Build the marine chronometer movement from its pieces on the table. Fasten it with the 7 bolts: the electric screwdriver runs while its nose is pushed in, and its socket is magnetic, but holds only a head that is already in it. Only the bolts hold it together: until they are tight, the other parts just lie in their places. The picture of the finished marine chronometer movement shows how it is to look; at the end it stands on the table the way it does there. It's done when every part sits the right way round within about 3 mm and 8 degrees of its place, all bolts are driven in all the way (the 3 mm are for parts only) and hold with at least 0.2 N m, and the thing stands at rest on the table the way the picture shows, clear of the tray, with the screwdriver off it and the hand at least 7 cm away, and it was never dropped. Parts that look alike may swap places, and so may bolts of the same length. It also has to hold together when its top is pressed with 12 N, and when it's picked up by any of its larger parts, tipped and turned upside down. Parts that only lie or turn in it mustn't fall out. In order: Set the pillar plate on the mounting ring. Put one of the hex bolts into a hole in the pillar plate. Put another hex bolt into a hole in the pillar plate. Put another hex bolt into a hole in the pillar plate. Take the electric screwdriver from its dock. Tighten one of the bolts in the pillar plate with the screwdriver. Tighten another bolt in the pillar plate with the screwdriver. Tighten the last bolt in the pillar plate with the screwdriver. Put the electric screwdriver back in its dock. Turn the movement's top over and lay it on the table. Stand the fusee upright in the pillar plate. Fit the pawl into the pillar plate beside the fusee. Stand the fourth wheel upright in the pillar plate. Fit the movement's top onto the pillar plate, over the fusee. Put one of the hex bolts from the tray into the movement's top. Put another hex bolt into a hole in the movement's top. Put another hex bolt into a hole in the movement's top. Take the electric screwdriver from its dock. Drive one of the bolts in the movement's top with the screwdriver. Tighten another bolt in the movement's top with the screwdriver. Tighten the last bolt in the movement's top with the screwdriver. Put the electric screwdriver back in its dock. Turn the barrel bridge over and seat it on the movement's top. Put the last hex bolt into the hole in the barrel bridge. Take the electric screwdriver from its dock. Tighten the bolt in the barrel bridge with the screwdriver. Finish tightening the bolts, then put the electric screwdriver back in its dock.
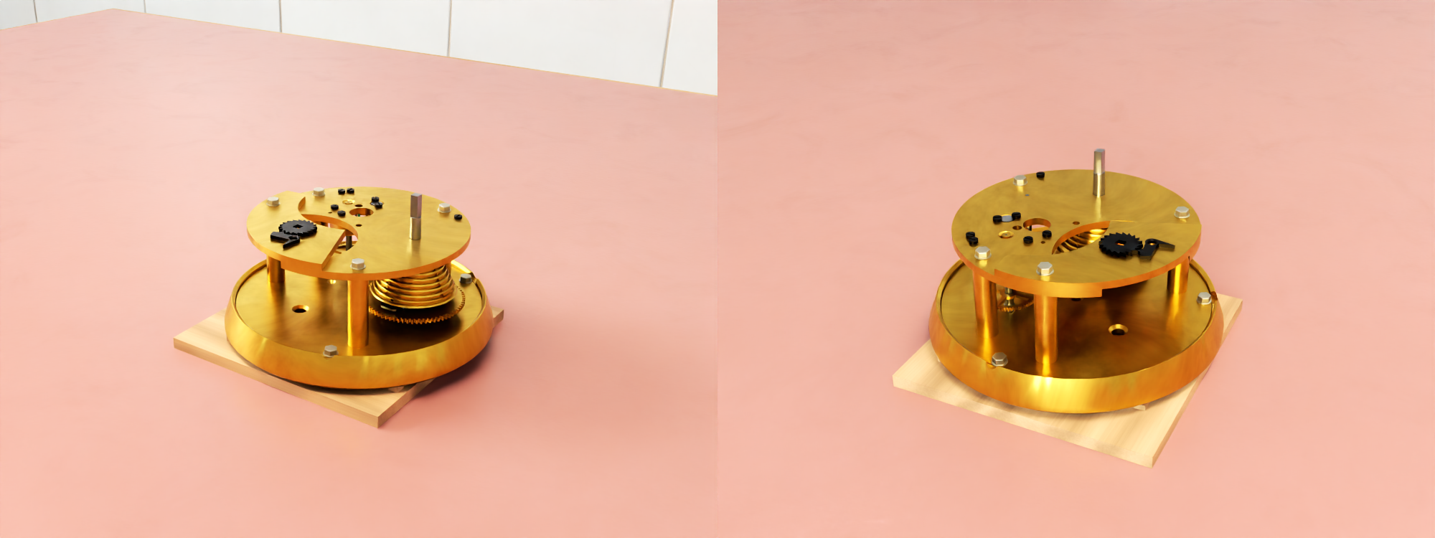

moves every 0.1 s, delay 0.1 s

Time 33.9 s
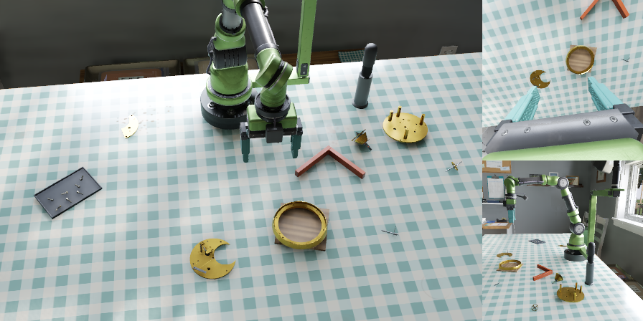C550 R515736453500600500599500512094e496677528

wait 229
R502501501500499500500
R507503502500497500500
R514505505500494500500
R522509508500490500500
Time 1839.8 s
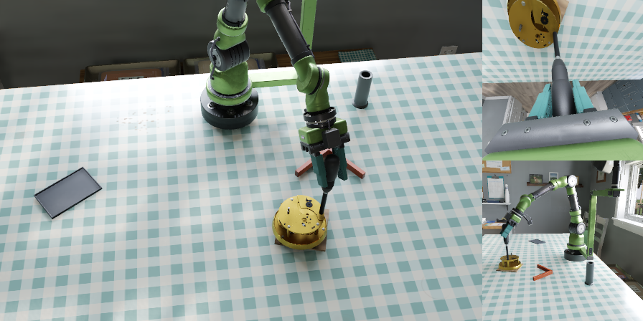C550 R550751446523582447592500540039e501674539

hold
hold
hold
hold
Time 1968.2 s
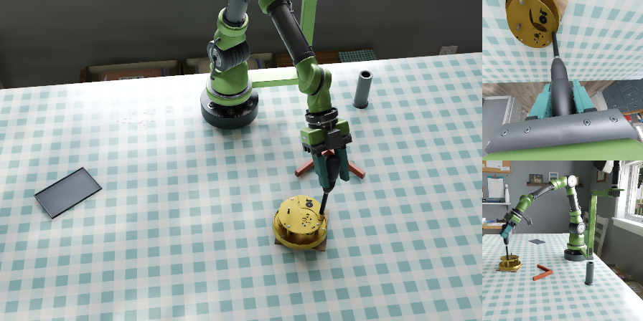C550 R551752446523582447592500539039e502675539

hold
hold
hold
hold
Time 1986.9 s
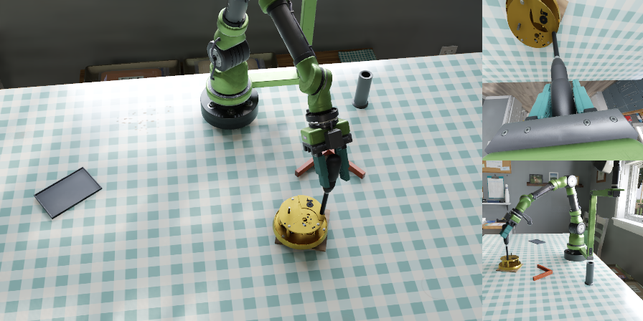C550 R551751446523582447592500540039e502675539

hold
hold
hold
hold
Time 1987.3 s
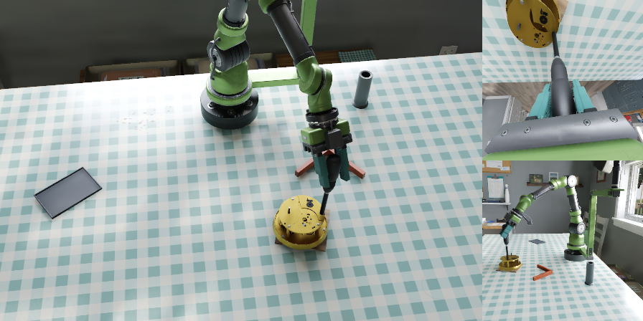C550 R551751446523582447592500540039e502675539

hold
hold
hold
hold
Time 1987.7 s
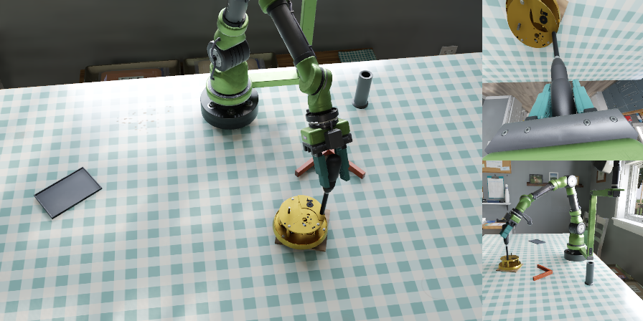C550 R551751446523582447592500540039e502675539

hold
hold
hold
hold
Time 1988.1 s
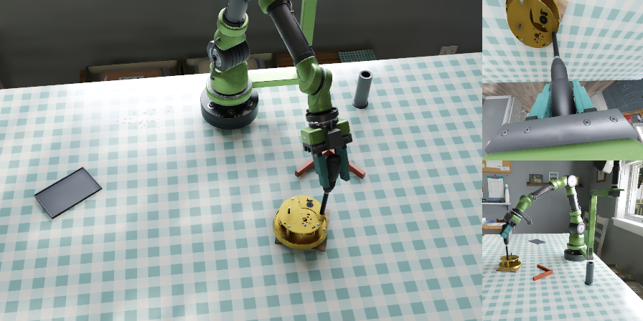C550 R551751446523582447592500540039e502675539

hold
hold
hold
hold
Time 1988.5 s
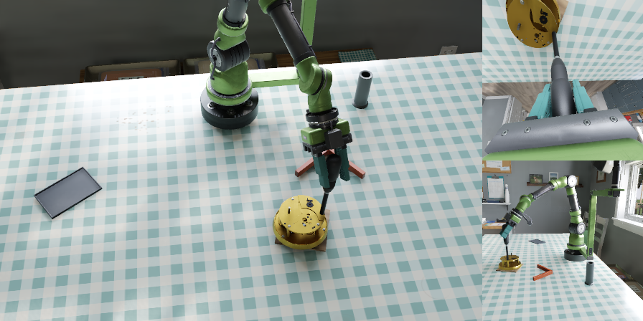C550 R551751446523582447592500540039e502675539

hold
hold
hold
hold
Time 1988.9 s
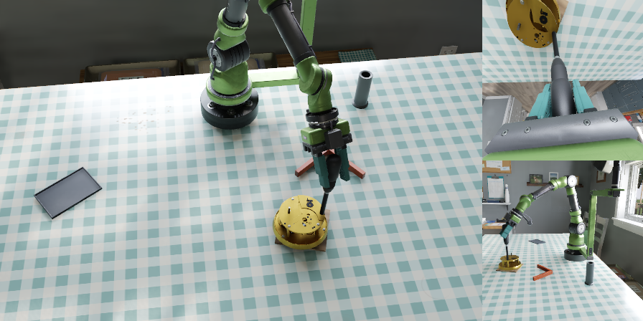C550 R551751446523582447592500540039e502675539

hold
hold
hold
hold
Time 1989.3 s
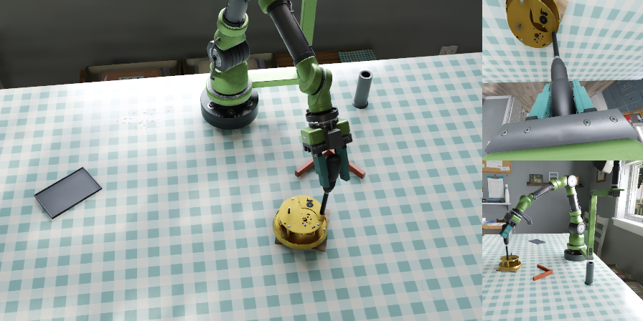C550 R551751446523582447592500540039e502675539

hold
hold
hold
hold
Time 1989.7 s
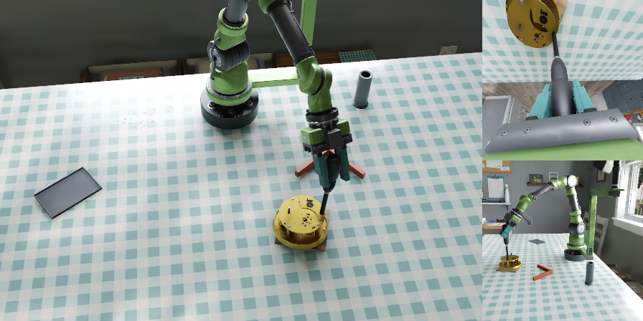C550 R551751446523582447592500540039e502675539

hold
R500503500
R500500500
R500496500
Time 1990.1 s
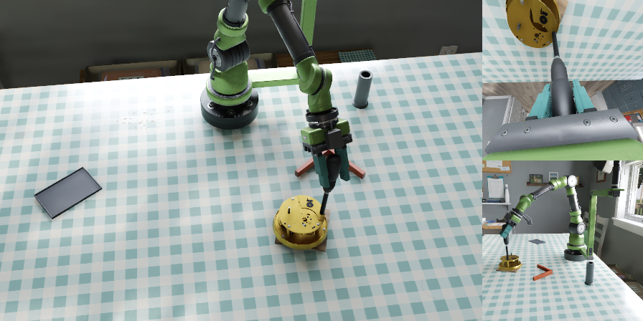C550 R551751446523582447592500539039e502675539

R500492499
R499489496
R497488490
R495494486
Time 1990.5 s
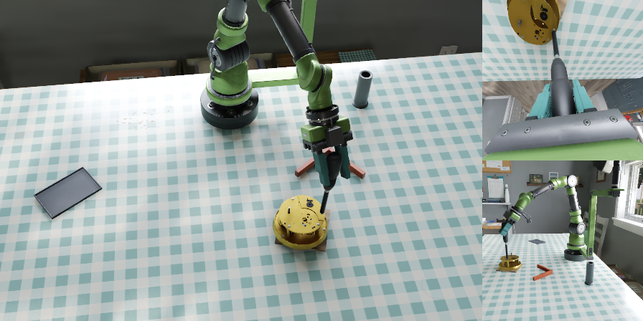C550 R550748445523582447592500539039e501675539

R494499484
R495504486
R497507492
R499508497
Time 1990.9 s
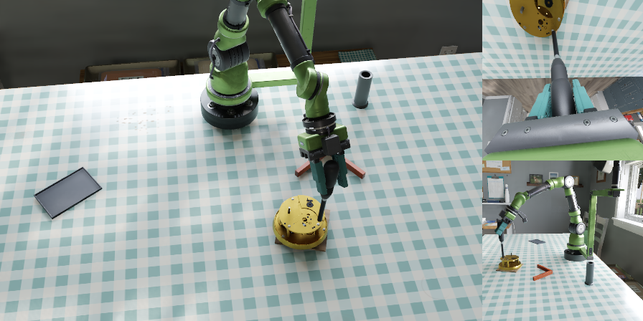C550 R548749439523582447592500539039e502676535

R500506500
R499504501
R500503501
R500503500
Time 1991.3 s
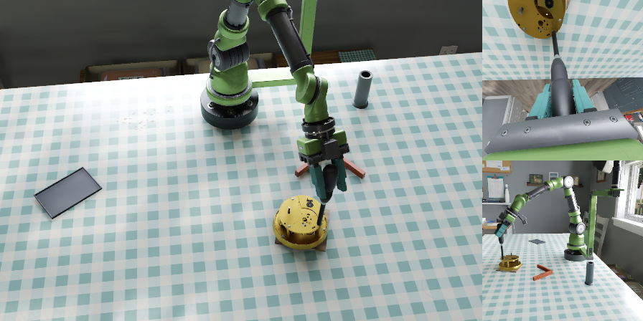C550 R548751438523582447592500539039e503676534

R500505500
R499506500
R499507500
R499507500
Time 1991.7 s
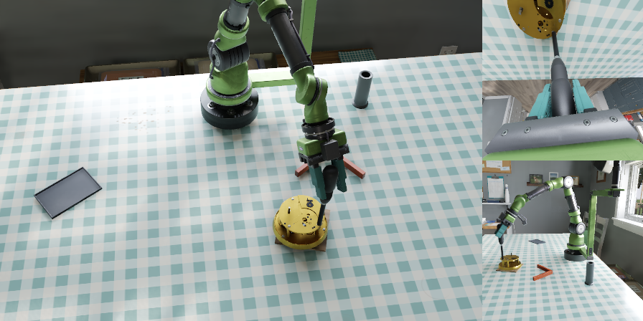C550 R548752438523581447592500540039e503676534

hold
R501506501
hold
hold
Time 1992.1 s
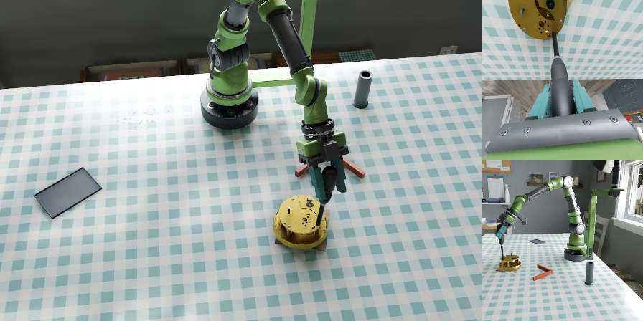C550 R548752438523582447591501540039e503676534

hold
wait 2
R500504500
hold
R500502500
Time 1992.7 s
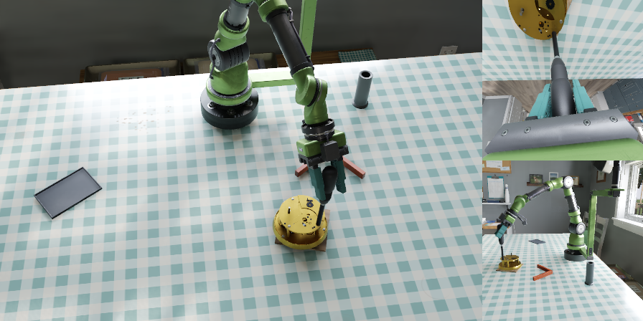C550 R548752438523582447592500540039e503676534

R501501500
R501500500
R500500500
hold
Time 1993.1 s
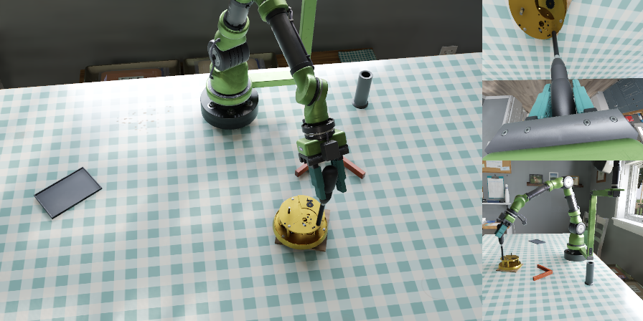C550 R548752438522582447592500540039e503676534

hold
R501502501
R500503501
R500504500
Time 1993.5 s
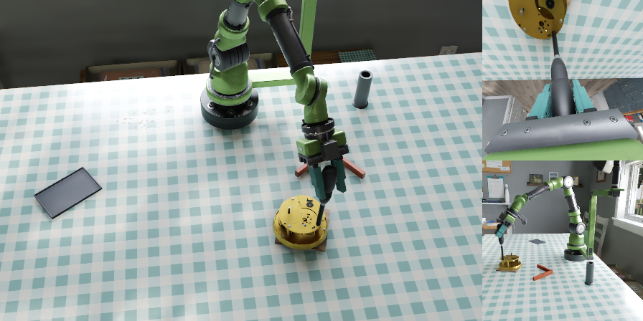C550 R548752438522582447592500539039e503676534

R500505500
hold
R500505500
hold
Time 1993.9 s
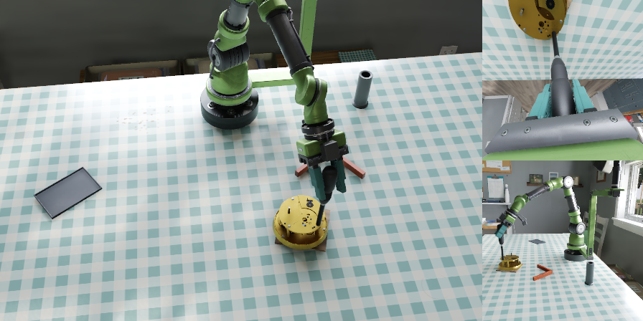C550 R548752438523582447591501540039e503676534

hold
hold
hold
hold
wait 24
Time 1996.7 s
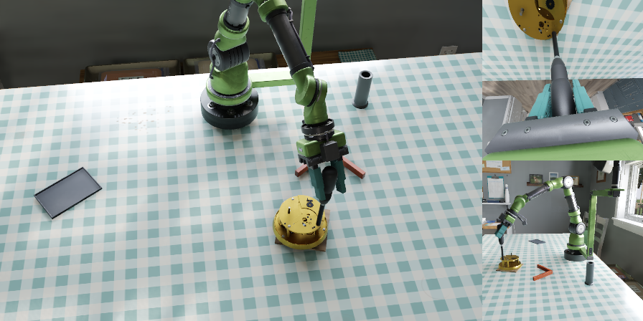C550 R548752438523582447592500540039e503676534

hold
hold
hold
hold
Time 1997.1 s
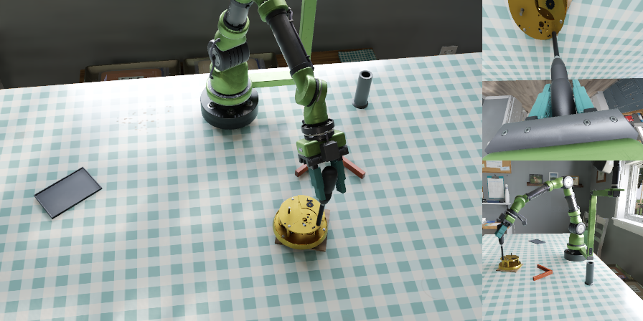C550 R548752438523582447592500540039e503676534

R500502500
R500499500
R500495501
R500491501
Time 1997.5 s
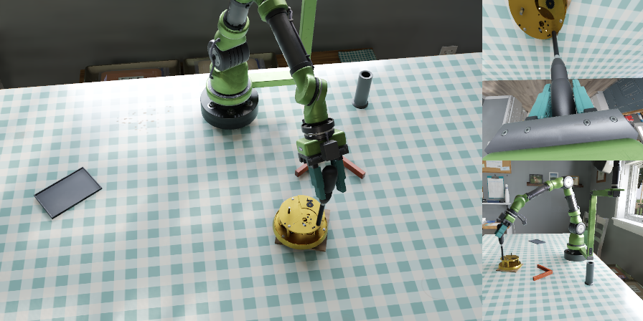C550 R548752438523582447592500539039e503676534

R502487504
R503488508
R505493513
R506498517
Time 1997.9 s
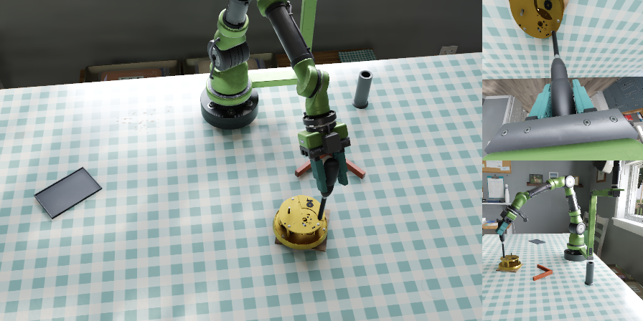C550 R549748441523582447592500539039e502675536

R505503514
R503506508
R501507503
R500505501
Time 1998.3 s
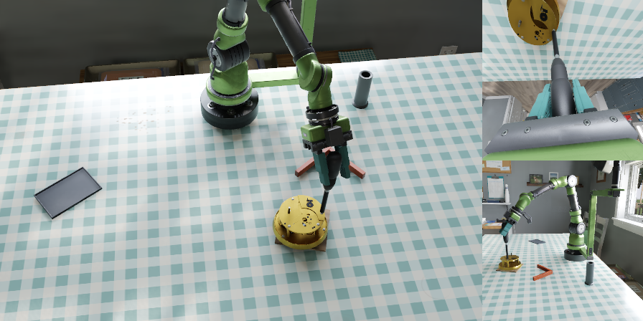C550 R551749446523582447592500539039e501674540

R500503500
R500502500
R500503500
R500504501
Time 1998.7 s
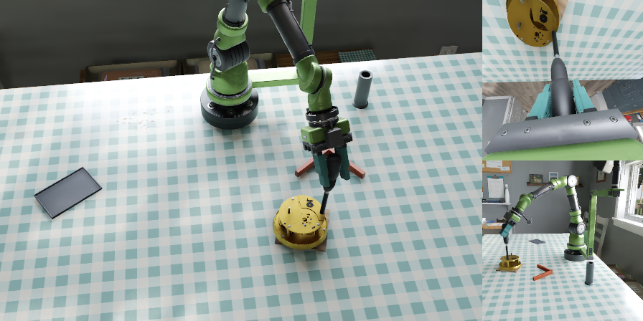C550 R551750446523582447592500539039e502675539

R501506501
R501506501
hold
R500504500
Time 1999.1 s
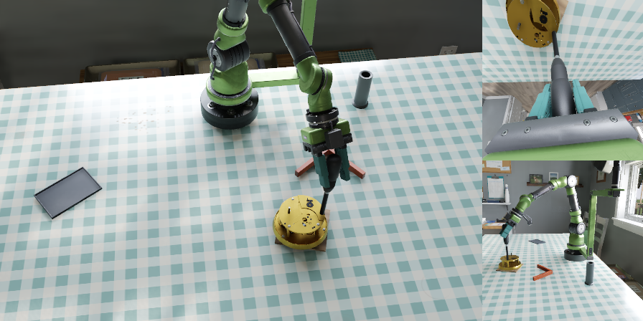C550 R551751446523582447592501540039e502675539

hold
hold
hold
hold
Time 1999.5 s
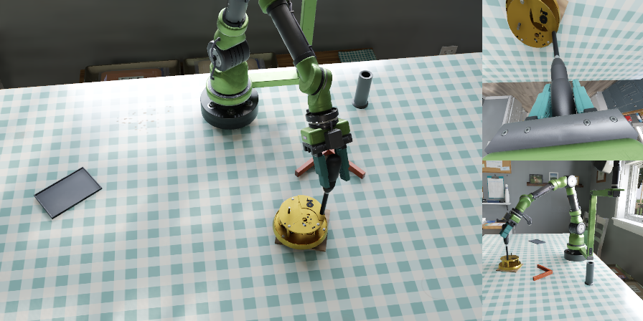C550 R551751446523582447592500540039e502675539

hold
hold
hold
R500503500
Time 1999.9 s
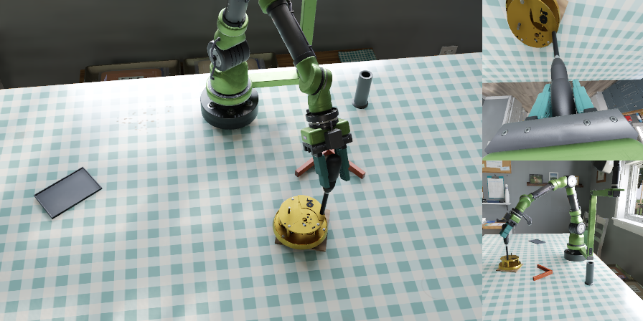C550 R551751446523582447592500540039e502675539

R500502500
R500500500
R500499500
hold
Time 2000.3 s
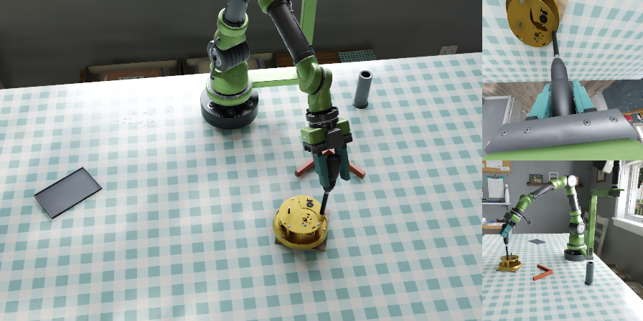C550 R551751446523582447592500539039e502675539

hold
hold
R500502501
R500503501
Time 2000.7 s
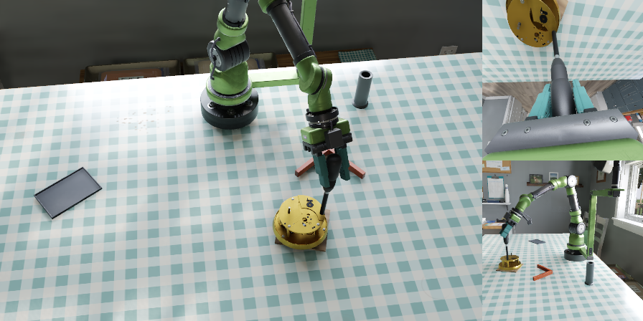C550 R551751446523582447592500539039e502675539

R500504500
R500505500
hold
R500505500
